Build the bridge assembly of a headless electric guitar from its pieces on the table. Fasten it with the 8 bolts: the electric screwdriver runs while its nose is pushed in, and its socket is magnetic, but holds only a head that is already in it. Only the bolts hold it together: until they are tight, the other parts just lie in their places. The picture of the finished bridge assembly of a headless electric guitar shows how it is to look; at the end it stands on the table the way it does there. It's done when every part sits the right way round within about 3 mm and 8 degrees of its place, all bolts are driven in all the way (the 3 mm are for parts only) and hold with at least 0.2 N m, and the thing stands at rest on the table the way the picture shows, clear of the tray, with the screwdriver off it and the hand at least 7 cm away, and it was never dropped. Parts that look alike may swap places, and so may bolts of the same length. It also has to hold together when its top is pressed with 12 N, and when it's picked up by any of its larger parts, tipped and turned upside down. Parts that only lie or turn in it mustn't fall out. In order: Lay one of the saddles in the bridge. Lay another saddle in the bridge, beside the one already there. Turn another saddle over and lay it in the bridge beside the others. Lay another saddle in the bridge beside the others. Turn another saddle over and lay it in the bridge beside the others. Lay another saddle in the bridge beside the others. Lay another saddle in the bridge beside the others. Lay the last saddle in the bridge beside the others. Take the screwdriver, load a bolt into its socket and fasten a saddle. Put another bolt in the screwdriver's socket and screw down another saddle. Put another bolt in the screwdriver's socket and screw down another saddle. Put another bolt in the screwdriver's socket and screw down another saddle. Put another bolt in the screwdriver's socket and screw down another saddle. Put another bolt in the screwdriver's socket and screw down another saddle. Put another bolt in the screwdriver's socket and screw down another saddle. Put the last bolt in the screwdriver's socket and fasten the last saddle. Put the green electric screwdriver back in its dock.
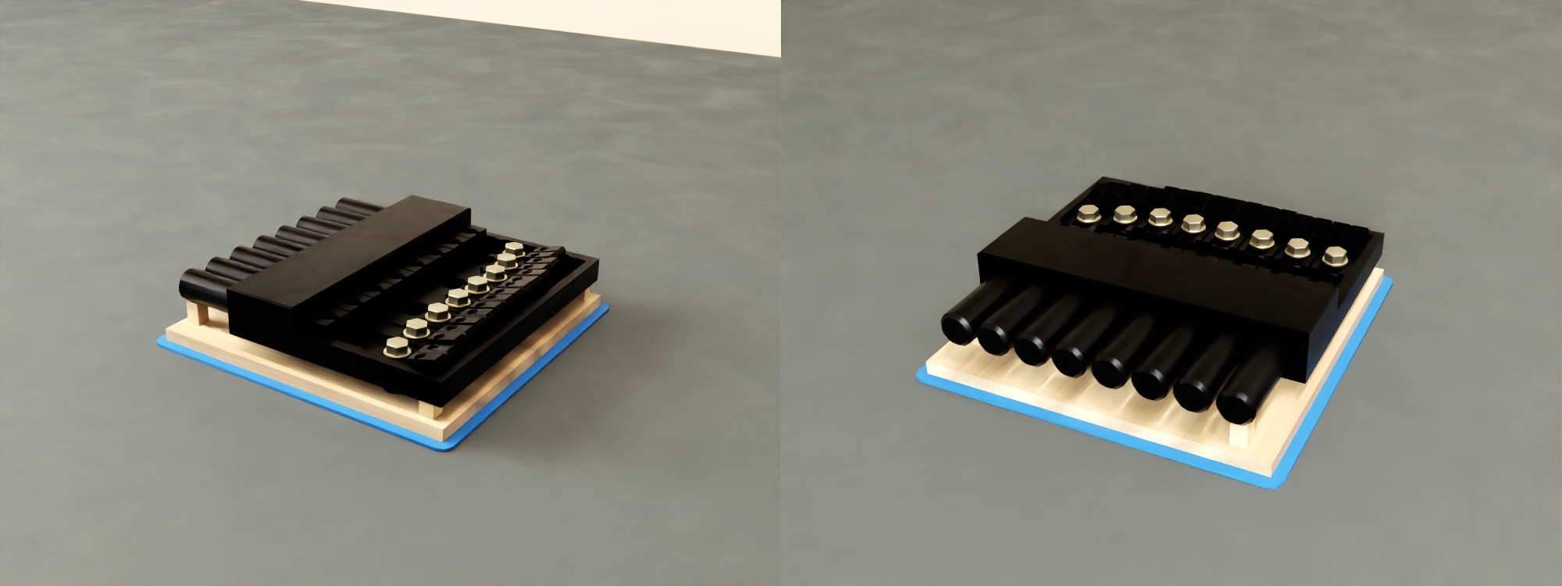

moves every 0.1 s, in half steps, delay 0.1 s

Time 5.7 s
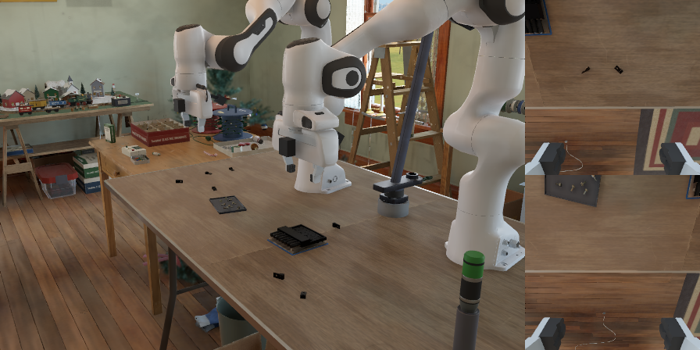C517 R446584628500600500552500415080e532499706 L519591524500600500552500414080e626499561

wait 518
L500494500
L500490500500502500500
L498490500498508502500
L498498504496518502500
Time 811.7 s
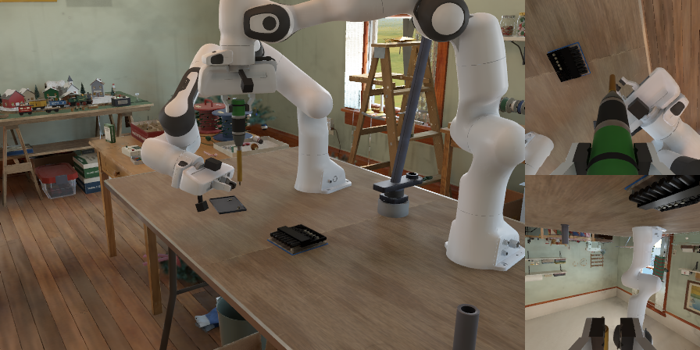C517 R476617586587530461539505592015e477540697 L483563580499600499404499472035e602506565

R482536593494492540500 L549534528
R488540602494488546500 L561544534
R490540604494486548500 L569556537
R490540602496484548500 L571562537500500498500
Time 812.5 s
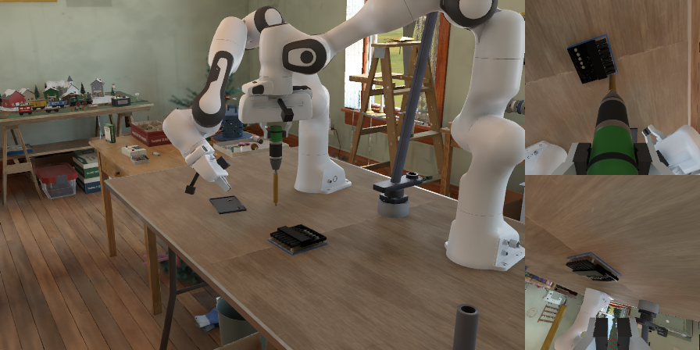C517 R471633628560575472509529595007e494516711 L509586595499600499404499472035e620500569

R490540600504478544500 L567564535
R490540600506476544500 L559564532
R492536602508476544500 L549556524
R490534604508476544500 L537542520
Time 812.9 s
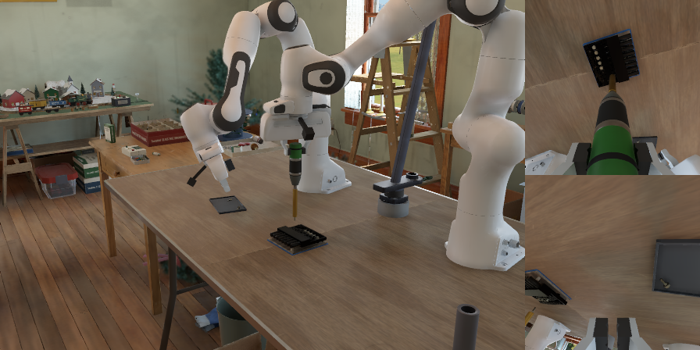C517 R468641649537591481483526595007e505508712 L522600602499600499404499472035e626499571

R488536604510474542500 L522526511
R488538600512474541500 L508516502
R489536586511478534500
R491536572509482528500
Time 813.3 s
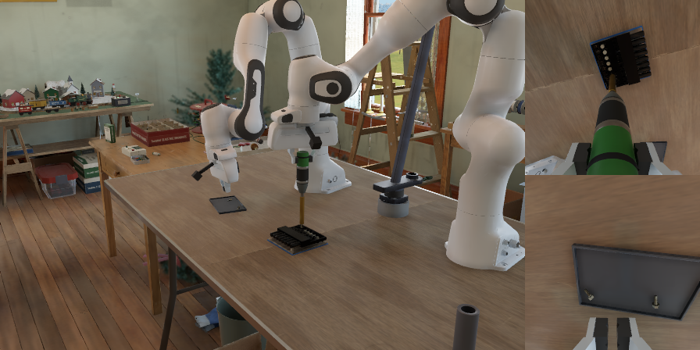C517 R466649670512599493460512591007e512505712 L526605604499600499404499472035e627499572

R494536554509486522500 L500498500
R499534536507490516500
R499526520504494510500
R500518510
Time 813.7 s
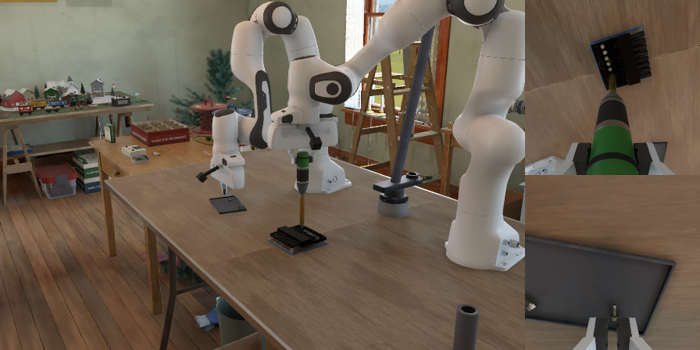C517 R465656680498600498451501587007e507507710 L526605604499600499404499472035e627499572

R498510502
R500504500
hold
hold
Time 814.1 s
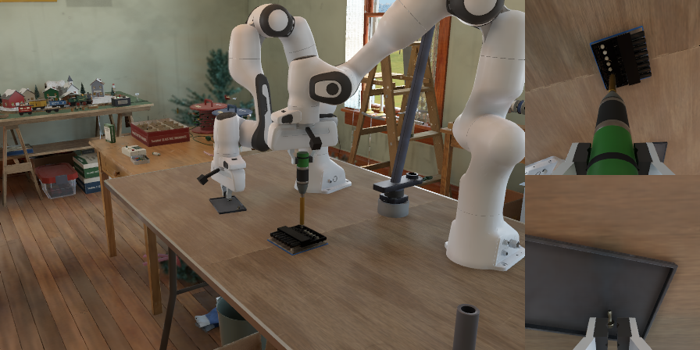C517 R465658681497600498450500587007e505509708 L526605603499600499404499472035e626499572

hold
hold
hold
hold
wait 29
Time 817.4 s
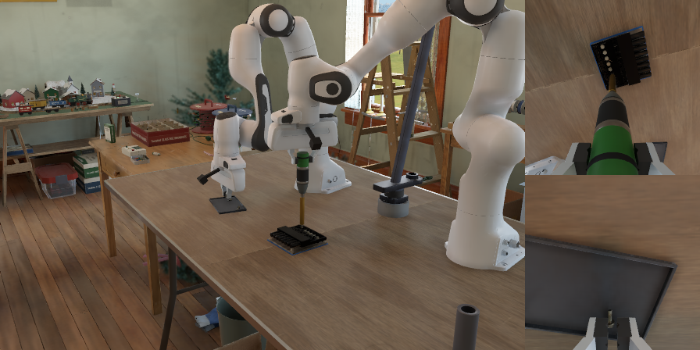C517 R465658681497600498450500587007e505509708 L526605603499600499404499472035e626499572

hold
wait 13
R500502498 L500500500
R500506496 L502504502
R500510496 L502508502
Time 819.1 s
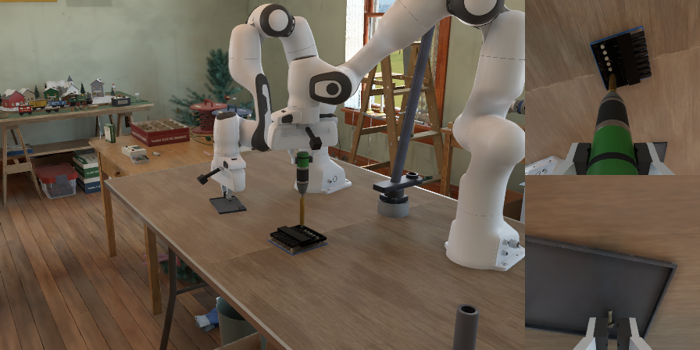C517 R465658681497600498450500587007e505509708 L526605603499600499404499472035e626499572

R500514498 L502508502
R502514498 L500506500
R500512500 L500504500
R500508500 L500504500
